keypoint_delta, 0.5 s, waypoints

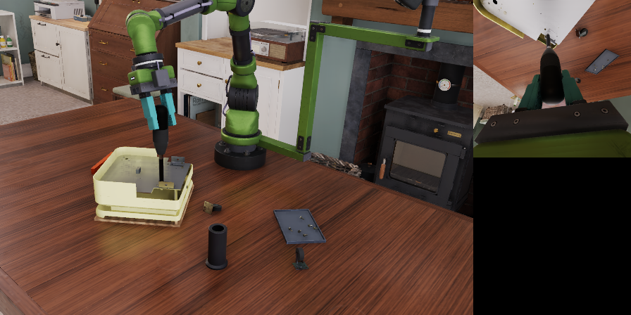R -154 348 983, 24 93 -26, 74 0 67, 37. Camera 1362, 2 40 92, 100 -5 0

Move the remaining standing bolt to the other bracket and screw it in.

R498507502527501523474501475
